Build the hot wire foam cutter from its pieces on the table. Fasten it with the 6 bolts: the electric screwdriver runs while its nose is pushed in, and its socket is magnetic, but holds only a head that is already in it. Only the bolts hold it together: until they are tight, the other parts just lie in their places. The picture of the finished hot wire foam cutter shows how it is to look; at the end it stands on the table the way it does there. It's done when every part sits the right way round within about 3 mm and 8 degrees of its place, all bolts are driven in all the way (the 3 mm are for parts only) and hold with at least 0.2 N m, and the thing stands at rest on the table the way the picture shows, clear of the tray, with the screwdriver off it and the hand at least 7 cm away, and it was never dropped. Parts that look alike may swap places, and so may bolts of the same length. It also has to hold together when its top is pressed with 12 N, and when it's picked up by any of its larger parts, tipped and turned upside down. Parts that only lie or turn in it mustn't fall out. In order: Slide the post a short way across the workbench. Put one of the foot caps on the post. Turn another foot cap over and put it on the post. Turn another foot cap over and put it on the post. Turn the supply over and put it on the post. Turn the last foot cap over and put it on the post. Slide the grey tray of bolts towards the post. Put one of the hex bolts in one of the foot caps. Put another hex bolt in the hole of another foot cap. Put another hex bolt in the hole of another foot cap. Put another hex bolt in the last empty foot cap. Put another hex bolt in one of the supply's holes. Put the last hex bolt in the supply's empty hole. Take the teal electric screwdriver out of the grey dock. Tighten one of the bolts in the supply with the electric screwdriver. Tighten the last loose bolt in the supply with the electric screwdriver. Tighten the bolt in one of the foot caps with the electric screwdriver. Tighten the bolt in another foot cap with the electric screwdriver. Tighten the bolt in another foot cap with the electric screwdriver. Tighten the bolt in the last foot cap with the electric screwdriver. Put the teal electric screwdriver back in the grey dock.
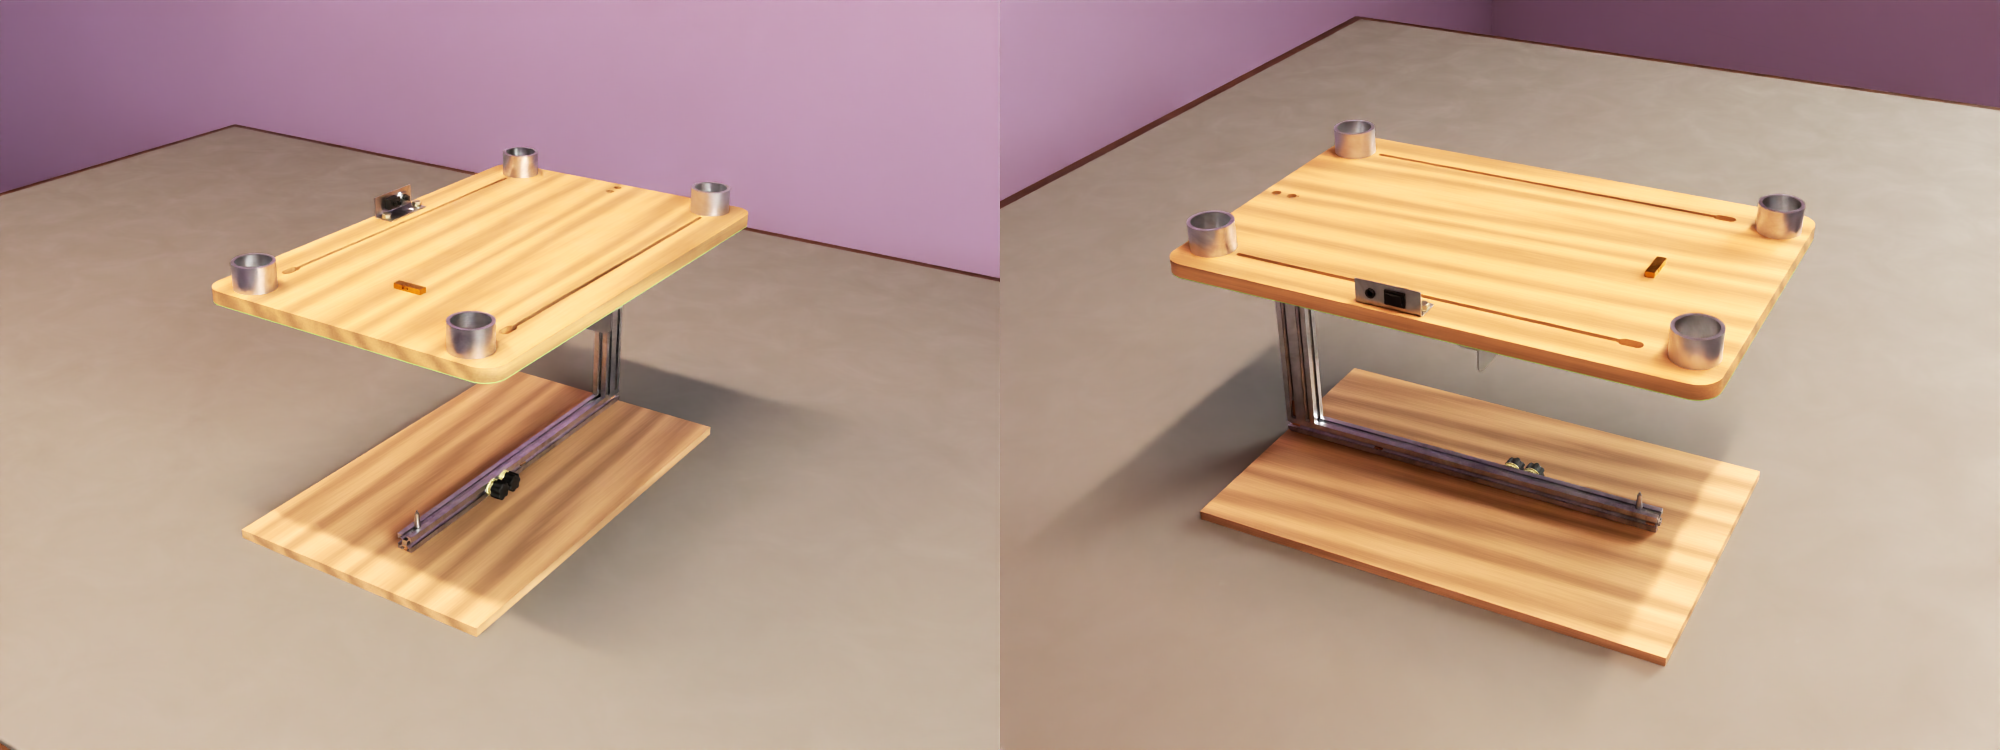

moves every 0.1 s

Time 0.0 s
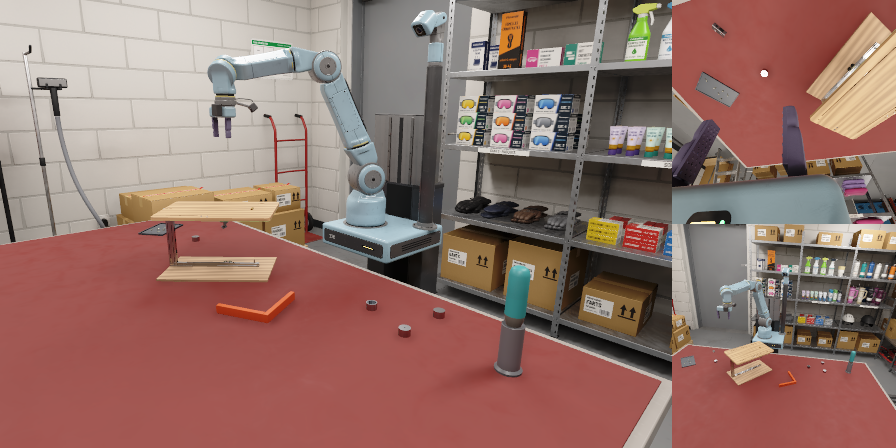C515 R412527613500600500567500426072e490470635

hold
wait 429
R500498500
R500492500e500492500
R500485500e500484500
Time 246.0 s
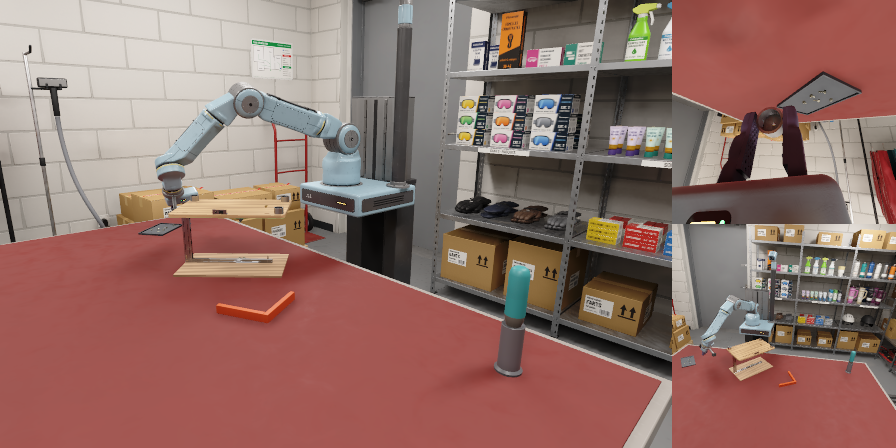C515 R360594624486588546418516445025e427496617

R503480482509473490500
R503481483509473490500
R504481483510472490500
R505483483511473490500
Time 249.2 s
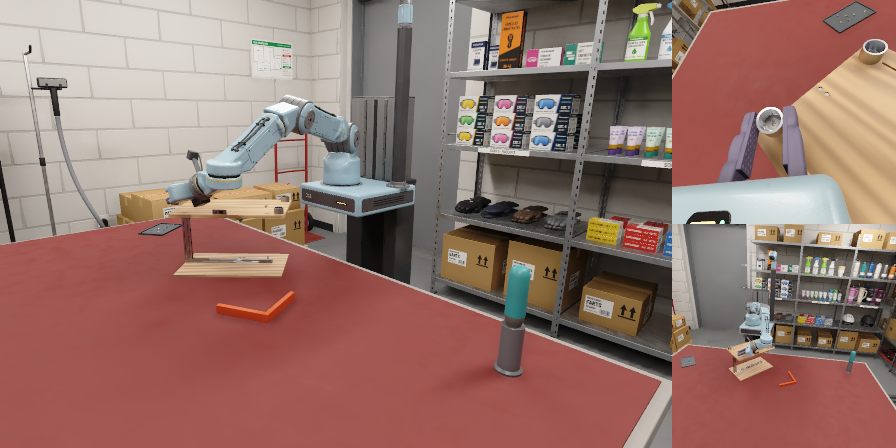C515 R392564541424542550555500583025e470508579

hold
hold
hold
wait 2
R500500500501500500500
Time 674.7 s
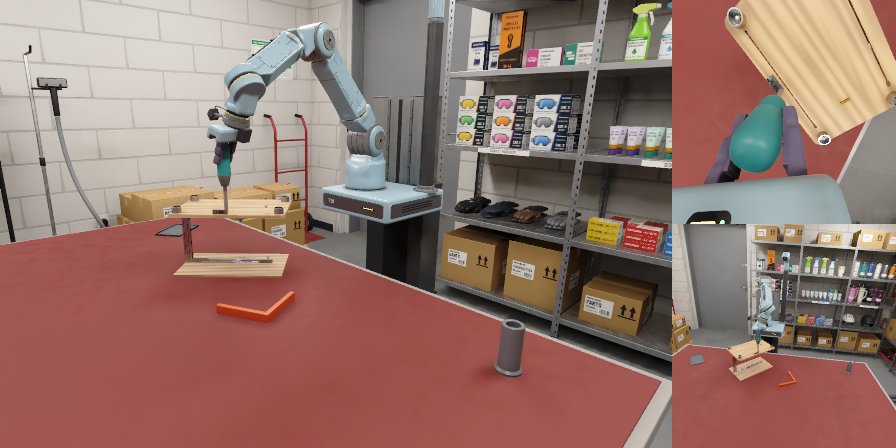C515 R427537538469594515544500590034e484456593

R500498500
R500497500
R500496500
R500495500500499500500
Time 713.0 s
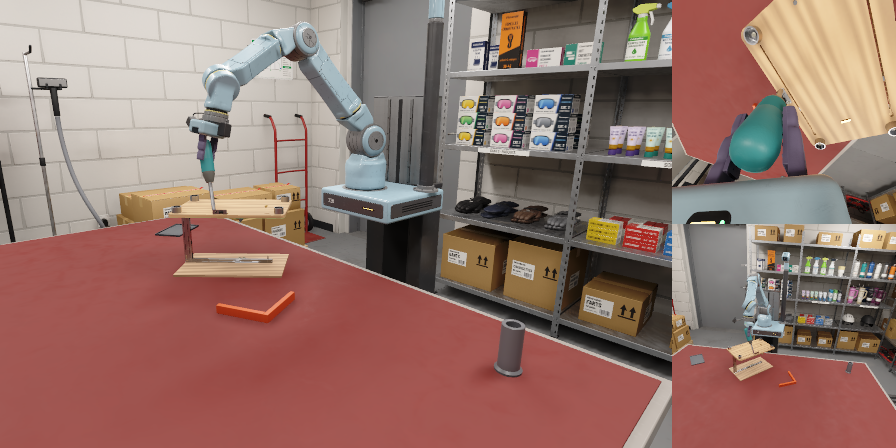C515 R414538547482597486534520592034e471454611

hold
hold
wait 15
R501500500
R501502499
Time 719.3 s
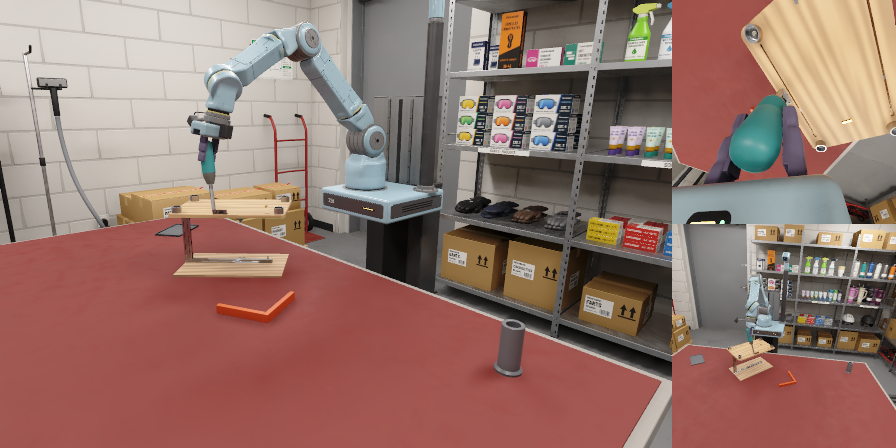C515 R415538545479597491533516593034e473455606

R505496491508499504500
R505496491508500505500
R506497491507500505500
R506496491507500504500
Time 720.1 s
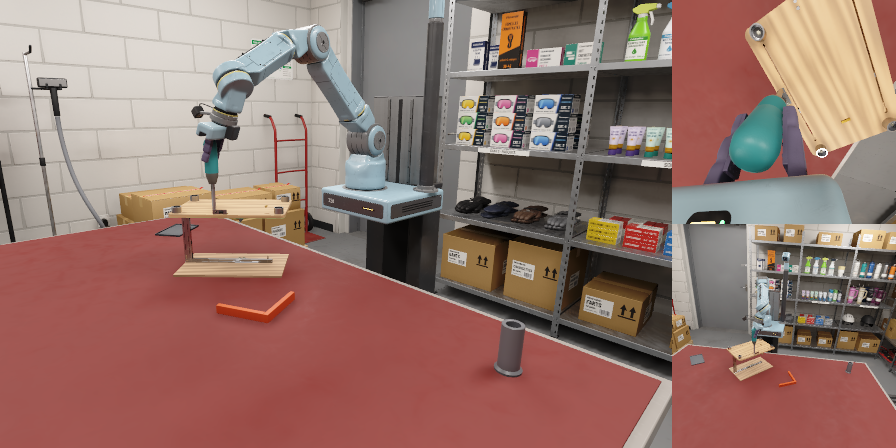C515 R419536538467594511531500595034e480458594

hold
hold
hold
hold
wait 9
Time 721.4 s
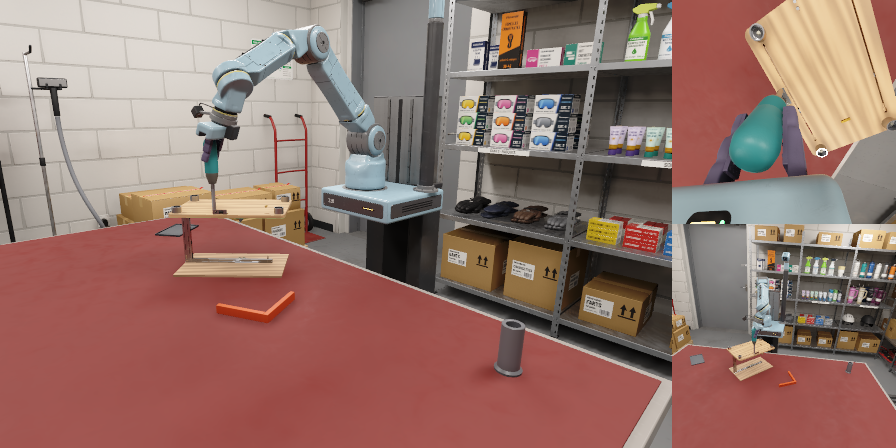C515 R419536538468594511531499595034e480458594

hold
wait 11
R500500500
R500503500
R500505500
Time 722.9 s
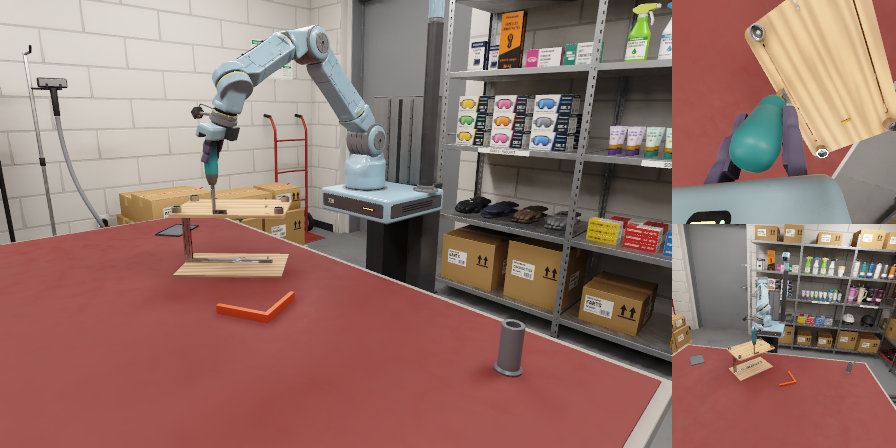C515 R419536538468594511531500595034e480458594

R501506500
R501506500
R500505500
R500505500
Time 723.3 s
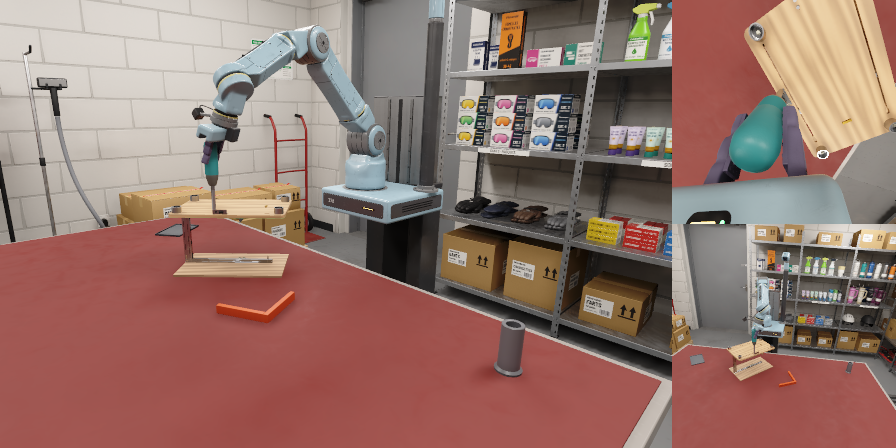C515 R419537538467594511531500595034e480458594

hold
R500505500
R500506500
hold
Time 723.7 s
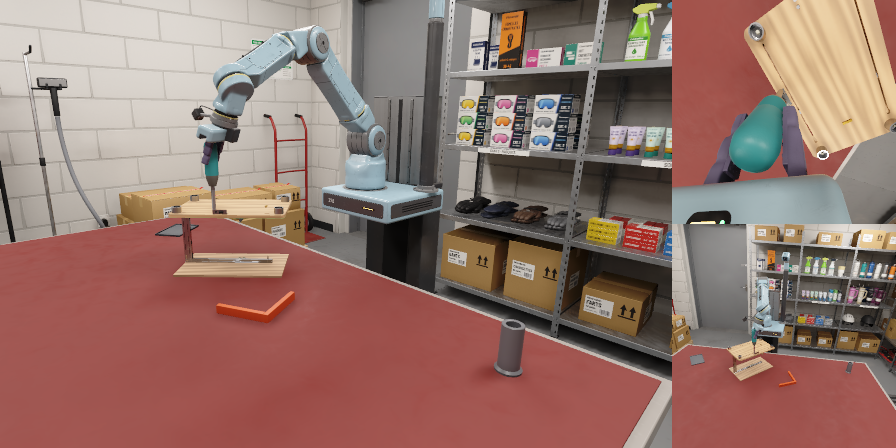C515 R419537538467594511531500595034e480458594

hold
hold
hold
R500506500
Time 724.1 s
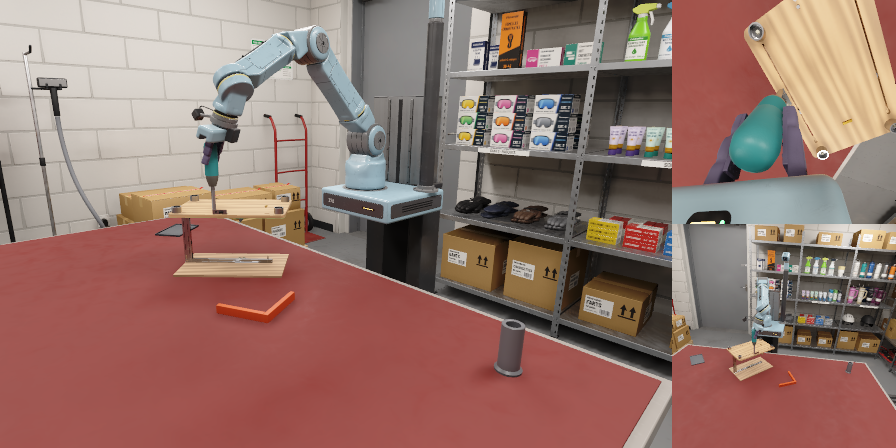C515 R419537538467594511531500595034e480458594

hold
hold
R500506500
hold
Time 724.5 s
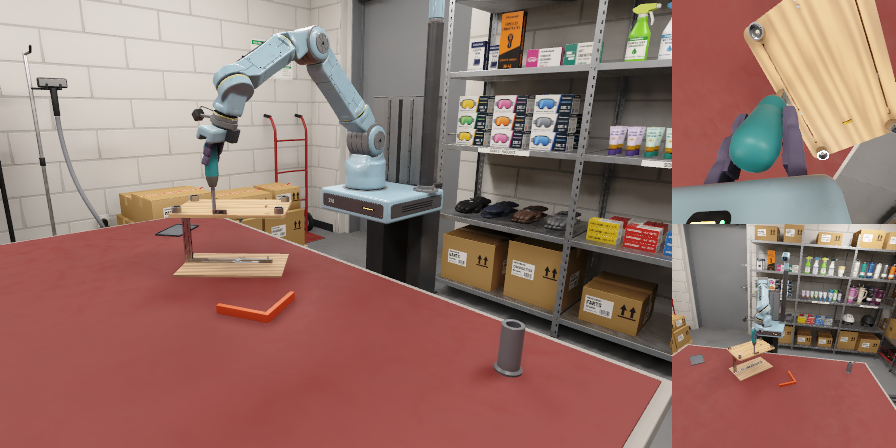C515 R419538538467594511531500595034e479459594

hold
hold
R500506500
hold
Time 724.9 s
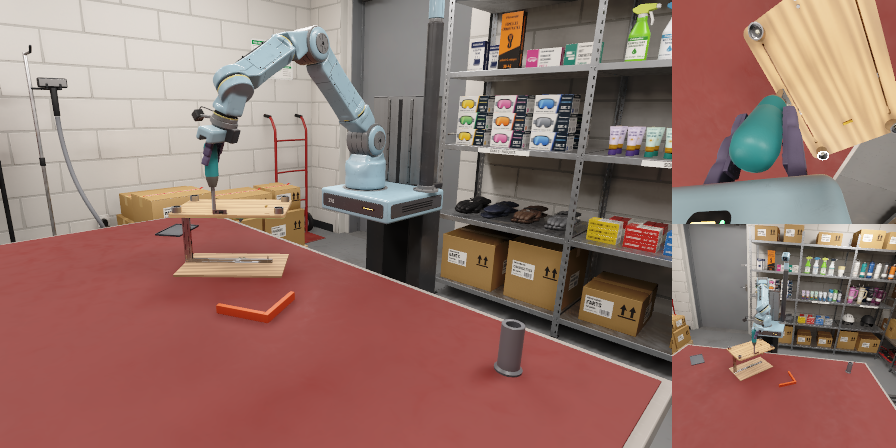C515 R419538538467594511531500595034e479459594

R500506500
hold
R500506500
hold
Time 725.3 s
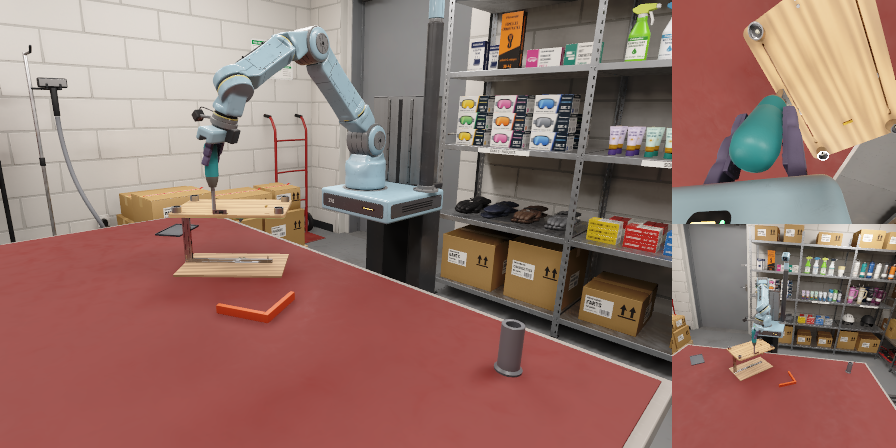C515 R419538538467594511531500595034e479459594

R500506500
hold
R500506500
hold
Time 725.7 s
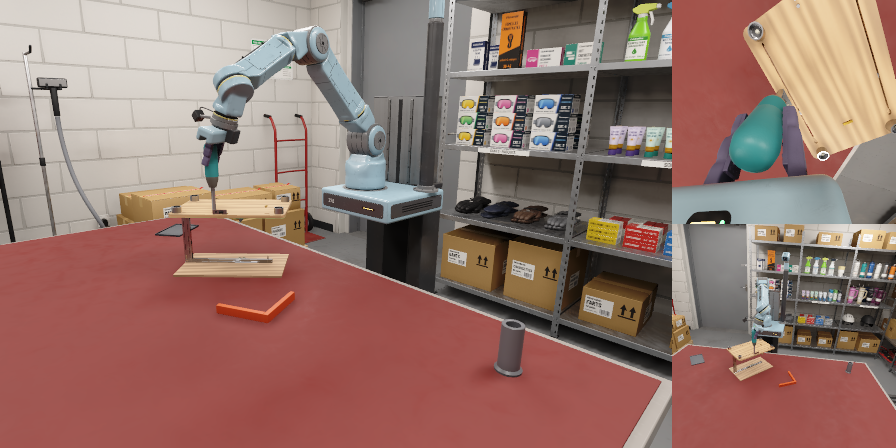C515 R419538538467594511531500595034e479459593

R500506500
hold
R500507500
hold
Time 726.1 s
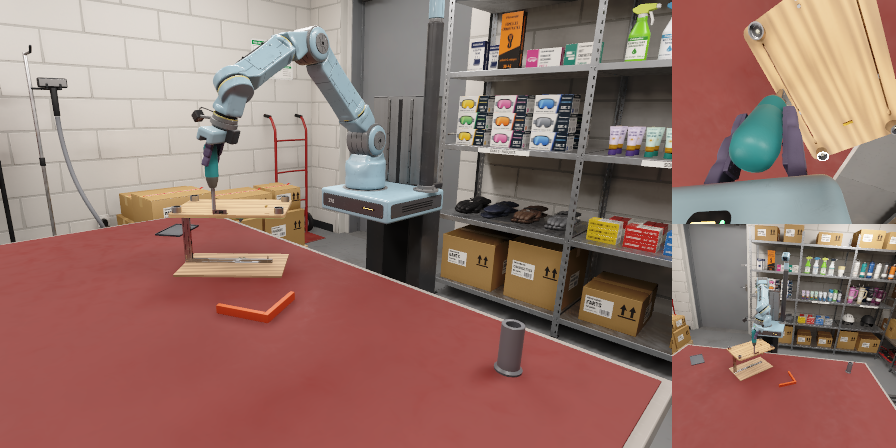C515 R419538538467594511531500595034e479459594

R500506500
hold
hold
hold
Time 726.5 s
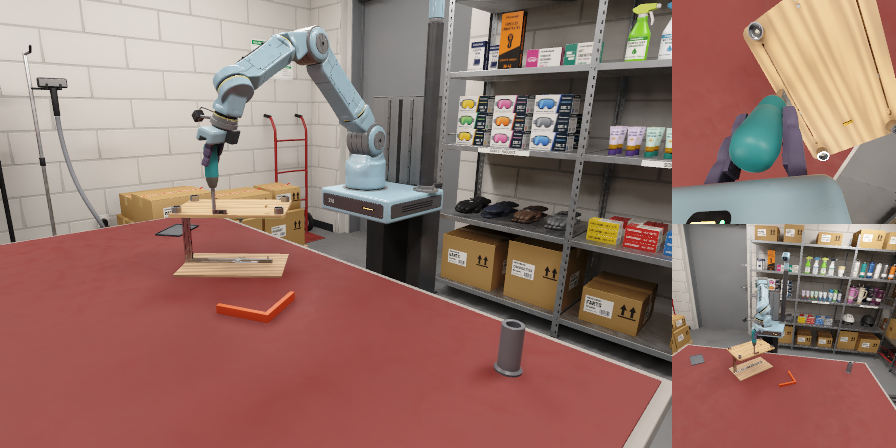C515 R419538538467594511531500595034e479459593

hold
hold
R500507500
hold
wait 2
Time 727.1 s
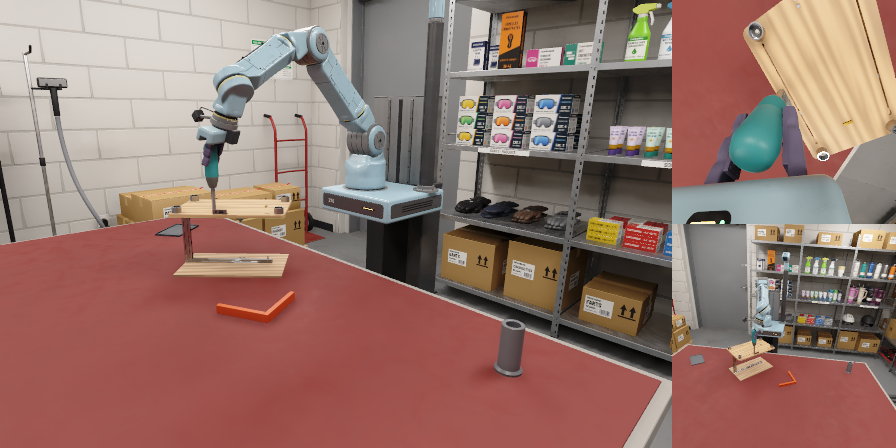C515 R419538538467594511531500595034e479459593

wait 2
R500506500
R500504500500499499500
R500502500500498499500
R500500500500497499500
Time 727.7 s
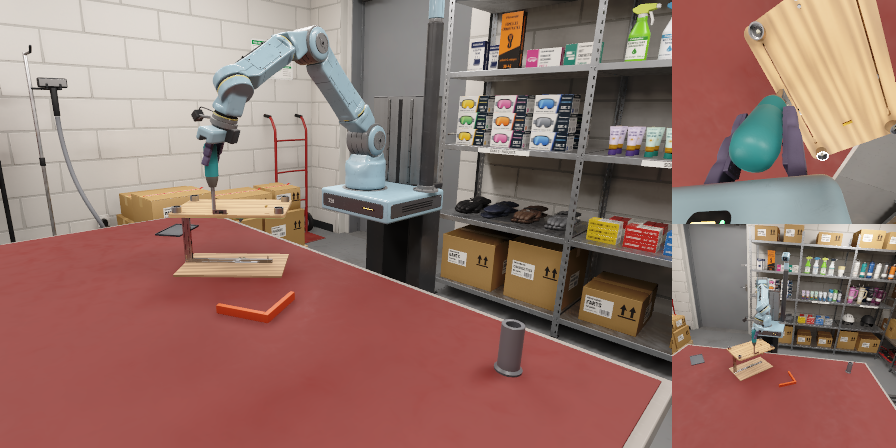C515 R419538538467594510530500595034e479458594

R500500500500497499500
R501500500500498500500
R501500500
R500499500500499499500
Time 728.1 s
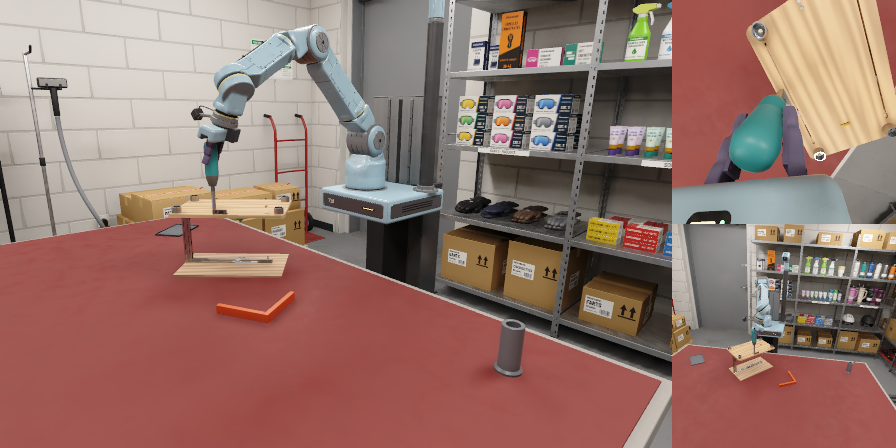C515 R419537538466594509527500596034e480458595

R500498500
hold
R501497500
R501496500
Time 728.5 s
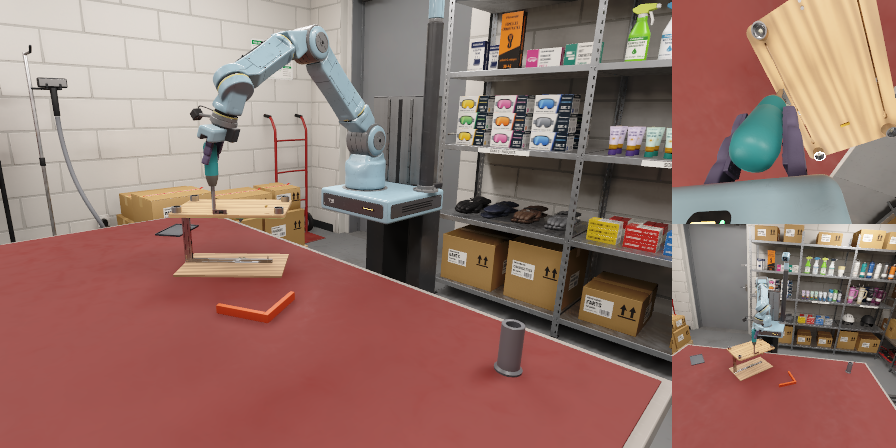C515 R419537538467594509527500596034e479458595

R501495500
hold
R500498500
hold
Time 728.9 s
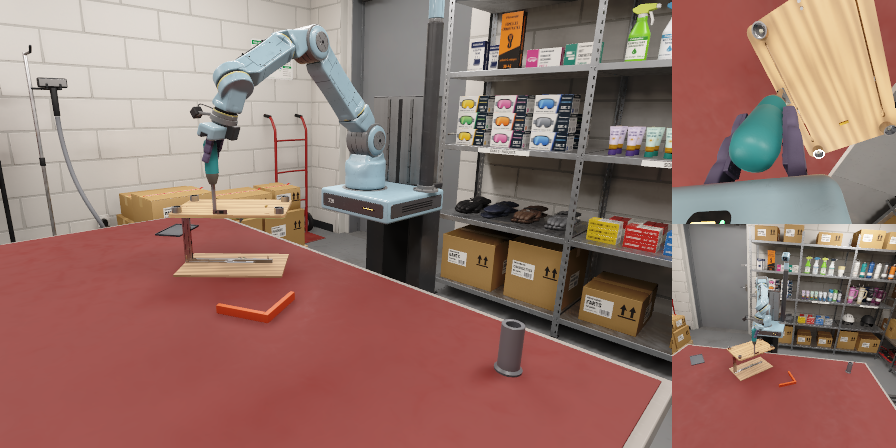C515 R419536538468594509527500596034e479458595

hold
hold
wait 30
R500496500
R500491500
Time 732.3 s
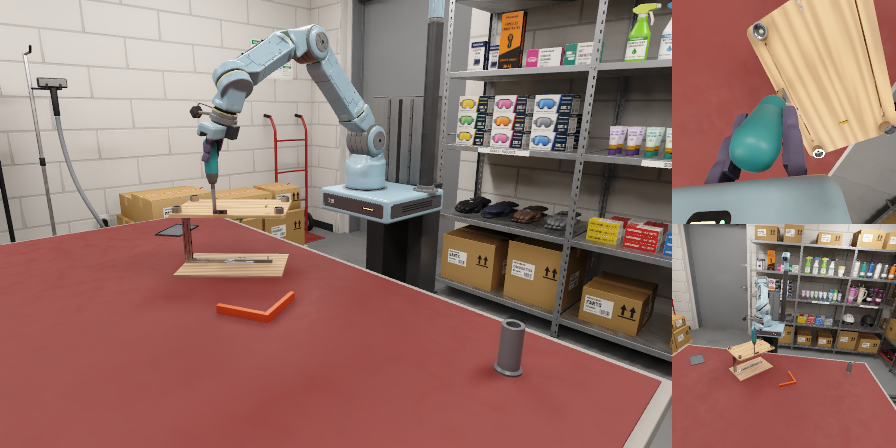C515 R419535538468594509527500596034e479458595

R500485500
R499480500
R497483501500499501500
R494489501
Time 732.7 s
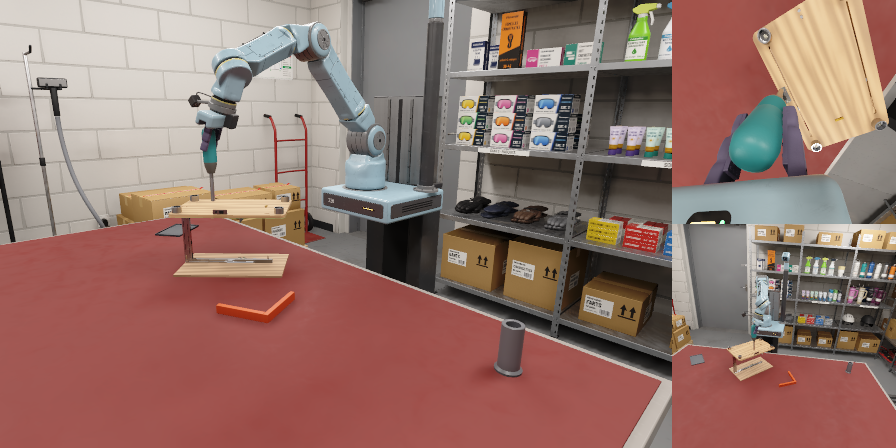C515 R418528538467594509526500597034e480456596

R486494502500498500500
R477496503500497500500
R469499503500496500500
R464502502500494500500
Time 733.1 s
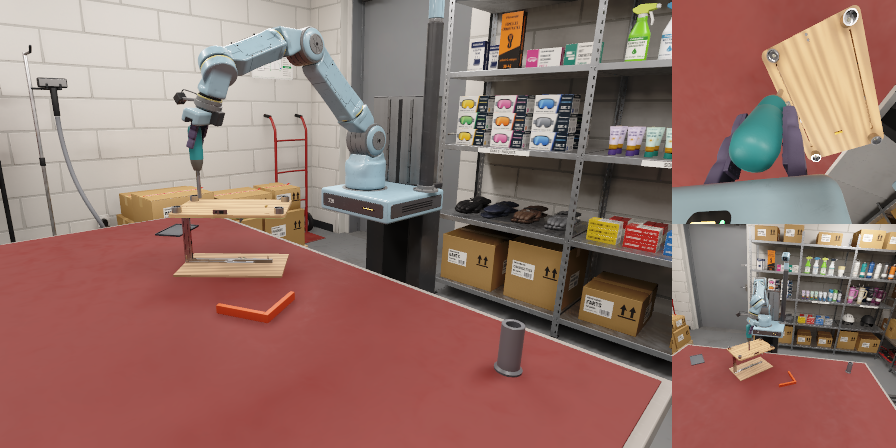C515 R407527539467594508521499598034e476459597

R463505502500494500500
R467505502499495500500
R477505501
R485504501500499501500
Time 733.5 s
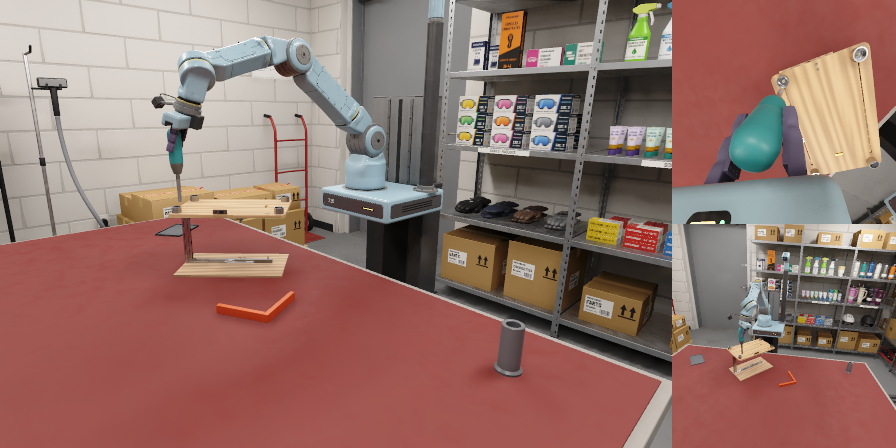C515 R394530540467594505515500599034e467467596

R493503500
R497500500
hold
hold
hold
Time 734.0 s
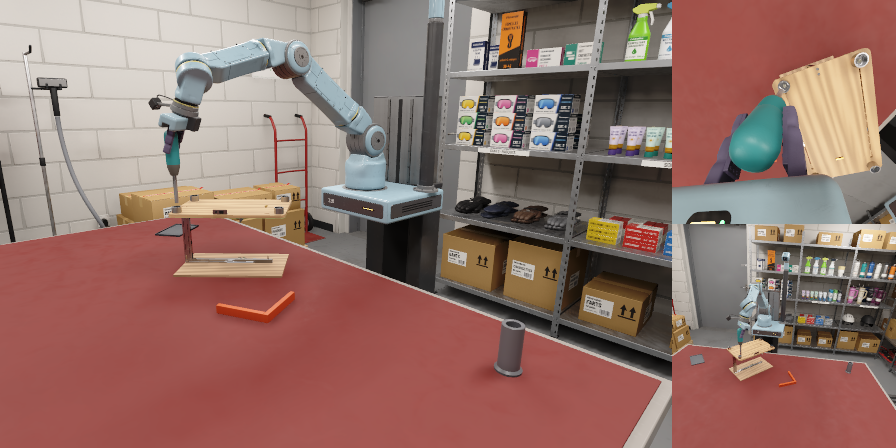C515 R393531540466594505515500599034e466468596

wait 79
R500500502499499500500
R498501506496499499500
R497502511494500499500
R496503514492501499500
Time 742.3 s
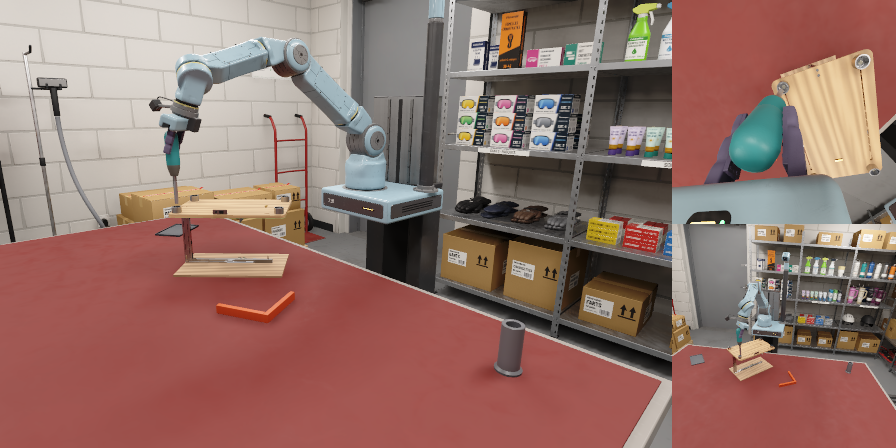C515 R392532543467594501514504599034e465466599

R497505512493500499500
R498506508496500499500
R499506502498500499500
R500503500
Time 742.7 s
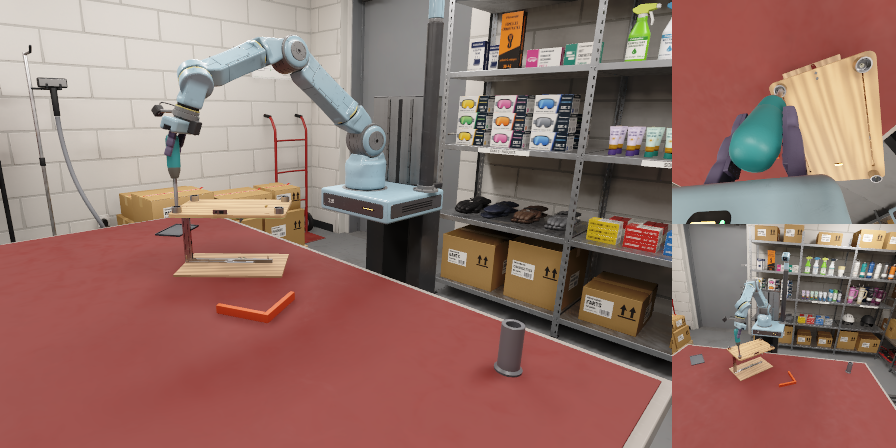C515 R391534546468595494514511598034e463464604

hold
hold
hold
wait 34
R501500499
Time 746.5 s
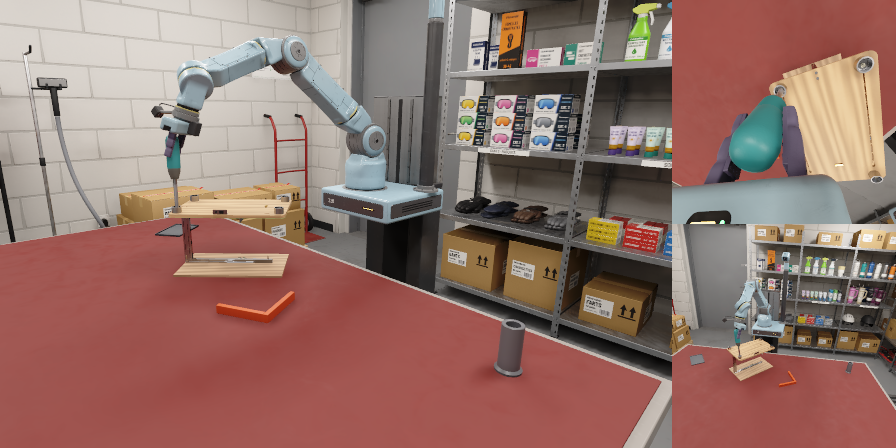C515 R391535546468595494514511598034e463464604

R501501498501501501500
hold
hold
hold
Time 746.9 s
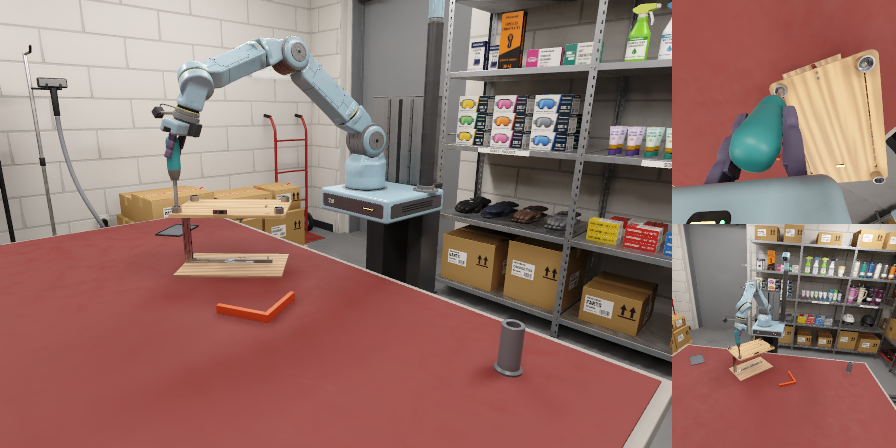C515 R391535546468594495515510598034e464464603

hold
hold
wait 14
R500501500
R500503500
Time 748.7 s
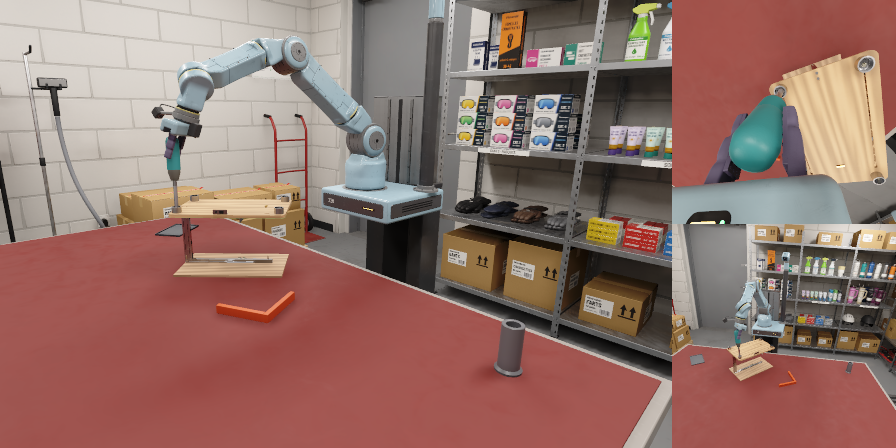C515 R391536546468594495515510598034e464464603

hold
hold
hold
hold
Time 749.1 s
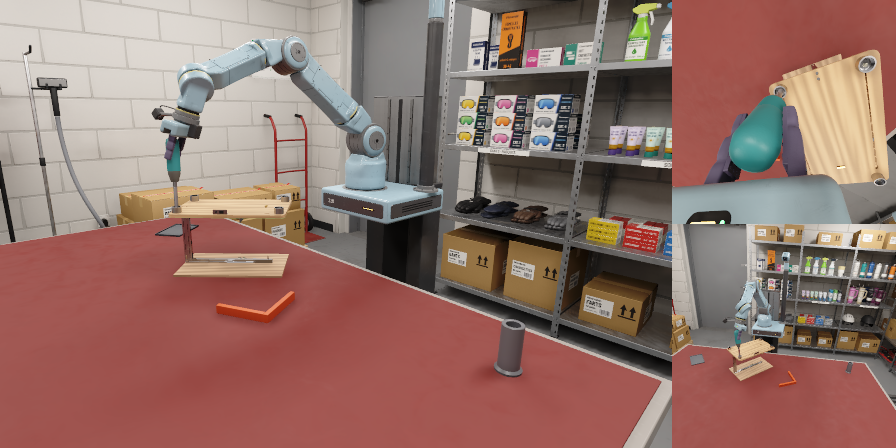C515 R391536546468594495515510598034e463465603

hold
hold
hold
R501499497502500500500
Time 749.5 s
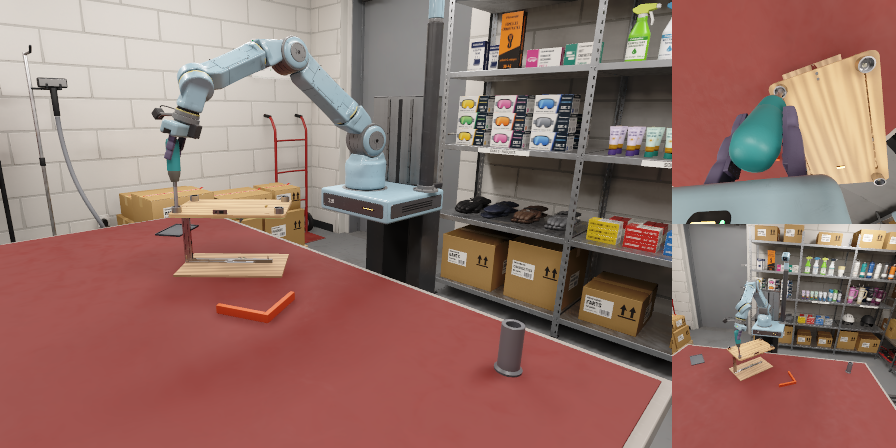C515 R391536546468595496515510598034e463465603

R501498494505500501500
R502498491506499501500
R502499490507499501500
R501499494505500501500
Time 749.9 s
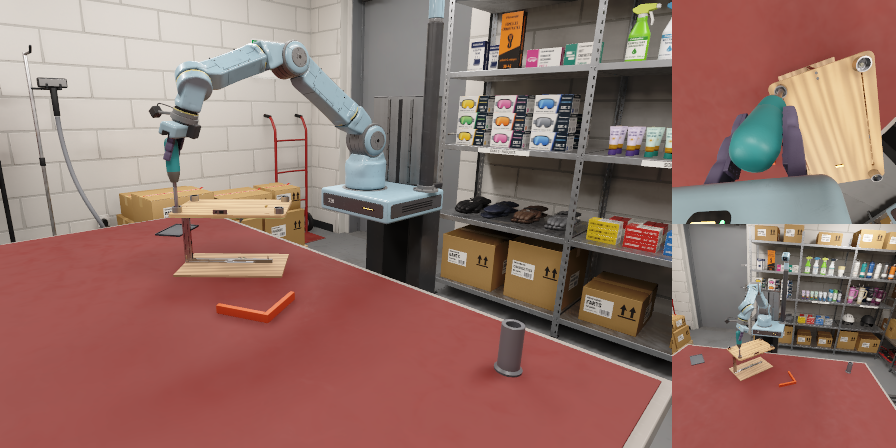C515 R392536542466594505514500599034e464468598

R501499497502500501500
hold
R500500500
hold
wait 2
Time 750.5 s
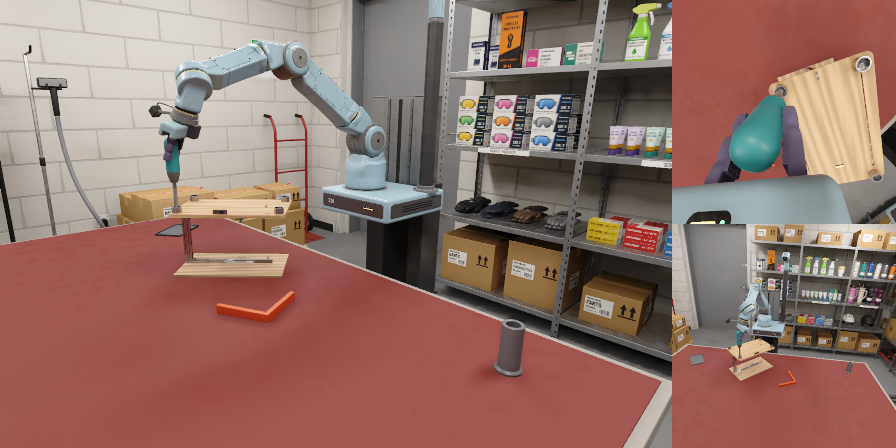C515 R392536542466594505514499599034e465469596

hold
hold
hold
hold
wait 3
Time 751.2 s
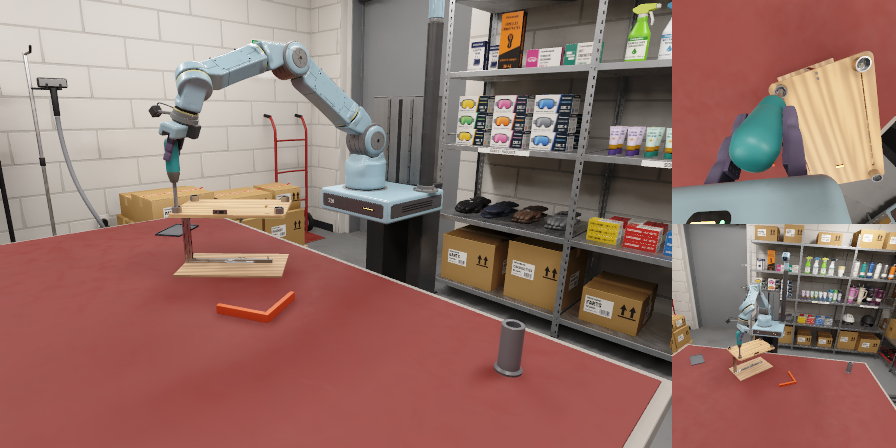C515 R392536542466594505514500599034e465469596

hold
hold
hold
hold
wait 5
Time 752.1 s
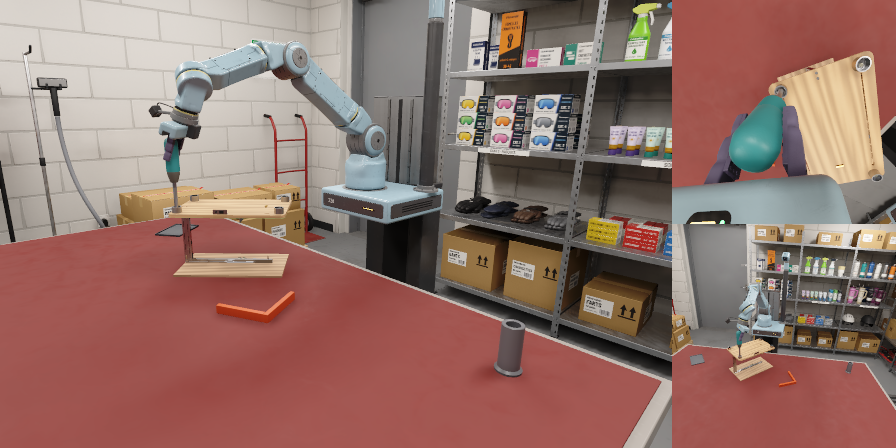C515 R392536542466594505514500599034e465469596

hold
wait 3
R500501500
R500503499
R500505499
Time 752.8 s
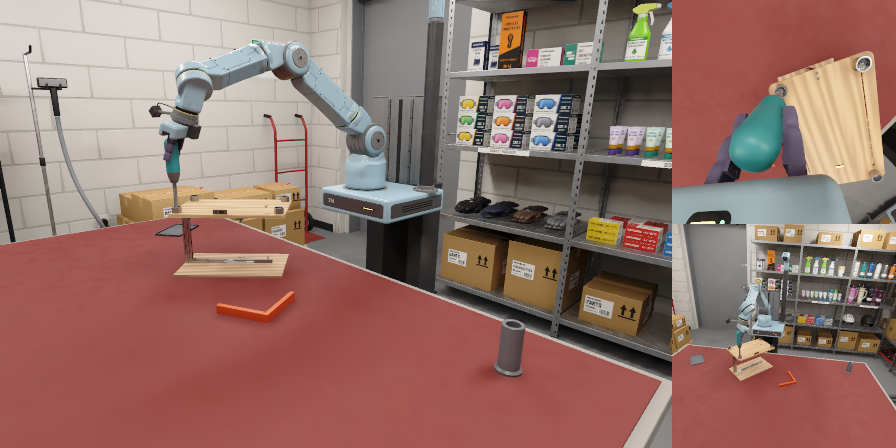C515 R392536542466594505514500599034e465469596

hold
R500504500
R500504500
R500505500
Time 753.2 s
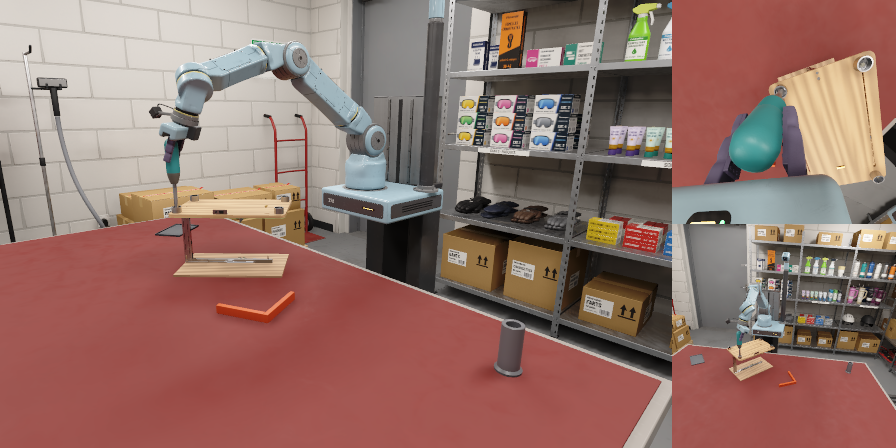C515 R392536542466594505514500599034e465469596

hold
R500505500
hold
R500505499
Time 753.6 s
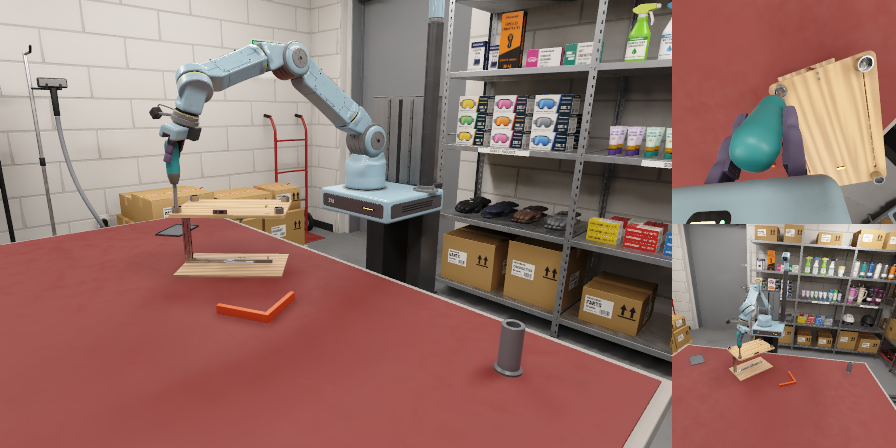C515 R392537542465594505514500599034e465469596

hold
R500506500
hold
hold
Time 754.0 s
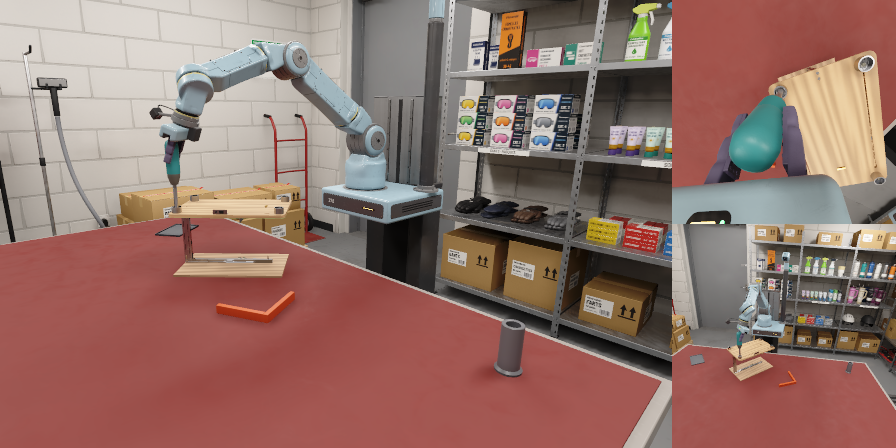C515 R392537542465594505514500599034e464469596

hold
hold
R500506499
hold
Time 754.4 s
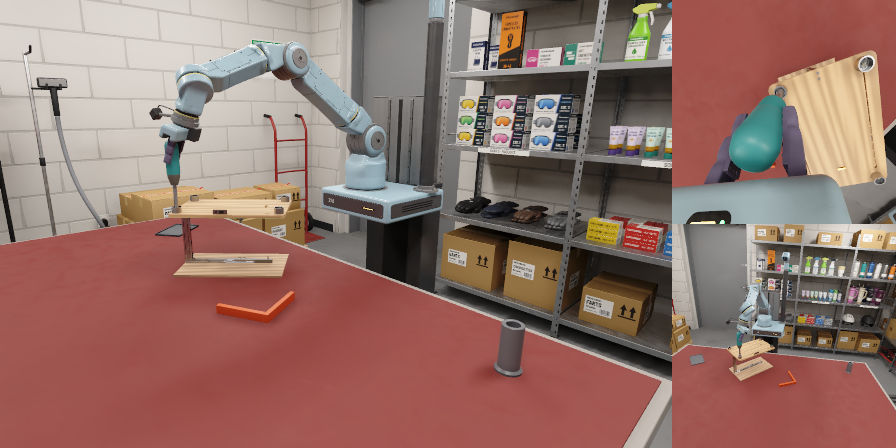C515 R392537542465594505514500599034e464469596

hold
hold
hold
R500506500
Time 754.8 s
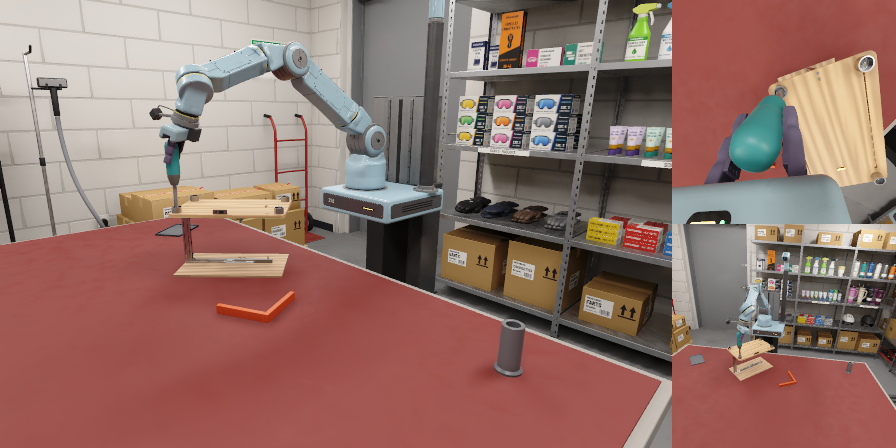C515 R392537542465594505514500599034e464469596

hold
hold
hold
hold
